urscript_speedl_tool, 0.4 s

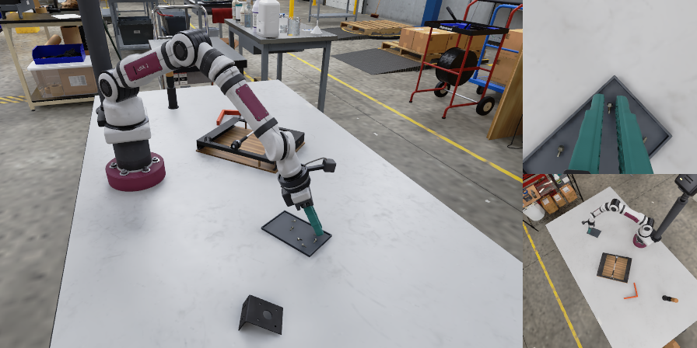R 144 549 658, 42 91 1, 1 0 -100, 12. Camera 575, 1 52 86, 100 -1 0

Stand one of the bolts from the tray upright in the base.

speedl(in_tool([-0.002, 0.000, 0.016, 0.00, 0.00, 0.00]), a=5)
rq_move(185)
